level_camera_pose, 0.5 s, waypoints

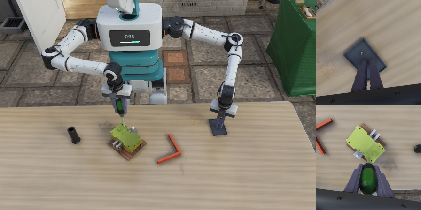R -205 964 828, 0 100 1, -99 0 16, 32. L 309 1146 867, 0 100 0, 91 0 -41, 8. Base. Camera 1173, -2 75 67, 100 3 0
R449741457500600501401500516032 L577787467500600500591500459008 B500500500

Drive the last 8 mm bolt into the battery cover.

R449741457500600501401500516000 L576787469500600500592500538009
